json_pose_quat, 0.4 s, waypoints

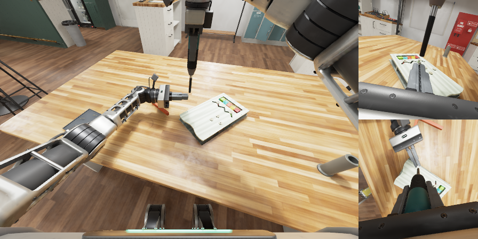R 554 -46 300, 0 0 -100, 99 -17 0, 34. L 555 -29 117, 0 -100 -3, -100 0 0, 2. Base. Head 0 50. Camera 117 0 477, 64 0 -77, 0 -100 0
{"right": {"position": [0.554, -0.046, 0.300], "rotation": [0.002, -0.765, -0.644, 0.000], "gripper": 0.034}, "left": {"position": [0.555, -0.029, 0.117], "rotation": [0.494, 0.507, -0.508, 0.491], "gripper": 0.002}, "base": [0.000, 0.000, 0.000], "head": [0.000, 0.872]}

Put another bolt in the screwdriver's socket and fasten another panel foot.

{"right": {"position": [0.554, -0.047, 0.301], "rotation": [0.002, -0.765, -0.644, -0.001], "gripper": 0.000}, "left": {"position": [0.554, -0.031, 0.119], "rotation": [0.493, 0.508, -0.508, 0.490], "gripper": 0.000}, "head": [0.001, 0.870]}
